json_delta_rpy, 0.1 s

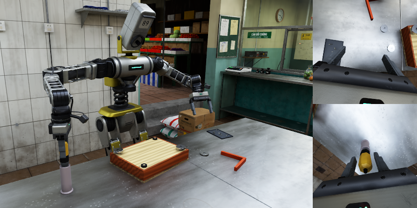R 402 -601 172, 0 0 -100, 83 -56 0, 52. L 439 247 175, 47 -17 -87, -35 -94 0, 110. Base. Camera 1261 -963 587, -69 68 -25, 70 71 2

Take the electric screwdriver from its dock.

{"right": {"position": {"x": -0.1, "y": 0.1, "z": -2.3}}}
